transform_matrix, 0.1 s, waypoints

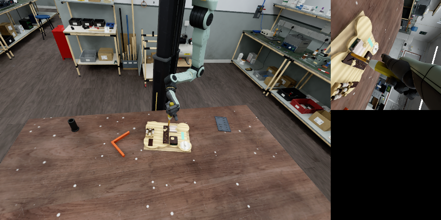R 98 -434 930, -20 -90 -39, 98 -17 -9, 0, tips 80 115 95, 28 41 86, 7 39 69, -16 37 60. Base. Camera 347 -1039 1592, -28 68 -68, 89 45 9
matrix: -0.017 0.981 -0.195 0.098 0.404 -0.172 -0.898 -0.434 -0.915 -0.094 -0.393 0.930; gripper: 0.000; thumb: 0.080 0.115 0.095; index: 0.028 0.041 0.086; middle: 0.007 0.039 0.069; ring: -0.016 0.037 0.060
base: 0.000 0.000 0.000

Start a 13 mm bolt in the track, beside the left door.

matrix: -0.015 0.981 -0.194 0.099 0.411 -0.171 -0.895 -0.431 -0.912 -0.094 -0.400 0.928; thumb: 0.079 0.114 0.096; index: 0.028 0.042 0.084; middle: 0.006 0.042 0.068; ring: -0.016 0.042 0.058
